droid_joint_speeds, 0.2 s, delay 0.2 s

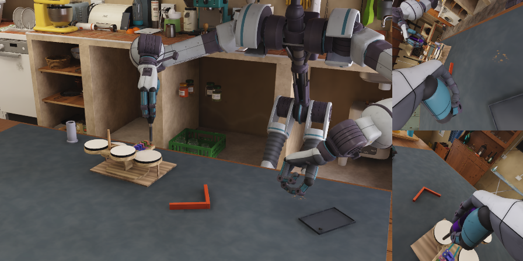R joints 57 67 -16 119 68 -76 16, 659 -373 995, 0 1 -100, 94 34 1, 24, tips 22 36 153, 33 80 154, 9 82 154. L joints 98 53 -80 91 116 -53 -98, 774 187 850, 41 -20 -89, 37 93 -4, 0, tips 24 -50 133, 28 -65 135, 9 -55 85. Torso joints 418. Base. Camera 2017 472 1547, -84 -41 -37, -44 90 0

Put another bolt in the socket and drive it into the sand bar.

[0.45, -0.42, -0.30, -0.02, -0.24, -0.36, 0.23, 0.92, 0.000, 0.000, 0.000, 0.000, 0.000, 0.000, 0.000, 0.000, 0.000, -0.05, 0.01, -0.11, 0.41, -0.66, 0.88, 0.53, 1.00, 0.000, 0.000, 0.000, 0.000, 0.000, 0.000, 0.000, 0.000, 0.000, 0.000, 0.000, 0.000, 0.00]
